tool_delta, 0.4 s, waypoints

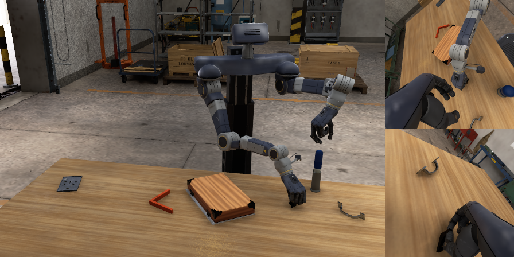R 443 930 1503, -1 100 0, 54 0 -84, 0, tips 17 38 106, 20 50 108, 6 44 67, -10 42 59, -21 40 54. L 541 627 1519, 30 95 0, 95 -30 10, 29, tips 15 -25 124, 24 -68 126, 7 -69 125, -10 -40 66, -21 -39 60. Base. Camera 946, 0 35 93, 100 1 0

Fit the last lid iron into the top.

R500500470t501503498i501497498m500500500r500500500l500500500 L500500499500500500501t500500500l500500500 B500500500
